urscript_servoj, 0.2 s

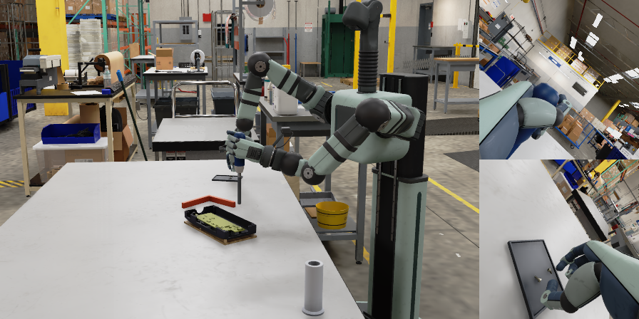R joints 130 15 -20 122 35 5 74, 331 -499 38, -2 -9 -100, -15 -99 9, 10, tips 14 21 90, 15 51 91, 6 37 59, -8 35 52. L joints 109 33 29 98 -64 28 0, 616 82 294, 31 -93 21, -91 -35 -20, 0, tips 31 -54 86, 16 -29 65, 5 -27 63, -7 -23 59. Torso joints 643. Base. Camera 1300 1561 589, -43 -88 -22, -90 44 -1
servoj([2.2722, 0.2666, -0.3429, 2.1252, 0.6060, 0.0822, 1.2962]) # right
rq_move(223) # right
set_thumb([0.014, 0.021, 0.090]) # right
set_index([0.015, 0.051, 0.091]) # right
set_middle([0.006, 0.037, 0.059]) # right
set_ring([-0.008, 0.035, 0.052]) # right
servoj([1.9077, 0.5794, 0.5116, 1.7043, -1.1230, 0.4968, 0.0066]) # left
rq_move(255) # left
set_thumb([0.031, -0.054, 0.086]) # left
set_index([0.016, -0.029, 0.065]) # left
set_middle([0.005, -0.027, 0.063]) # left
set_ring([-0.007, -0.023, 0.059]) # left
set_torso([0.643])
set_base([0.000, 0.000, 0.0000])

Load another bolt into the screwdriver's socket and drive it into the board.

servoj([2.2632, 0.2670, -0.3385, 2.1183, 0.6076, 0.0784, 1.3025]) # right
rq_move(230) # right
set_thumb([0.014, 0.024, 0.090]) # right
set_index([0.015, 0.050, 0.090]) # right
set_middle([0.006, 0.037, 0.058]) # right
servoj([1.9125, 0.5801, 0.5099, 1.7072, -1.1183, 0.4968, 0.0072]) # left
set_thumb([0.029, -0.064, 0.080]) # left
set_index([0.017, -0.037, 0.043]) # left
set_middle([0.005, -0.037, 0.045]) # left
set_ring([-0.008, -0.037, 0.040]) # left
set_base([0.000, 0.000, 0.0002])
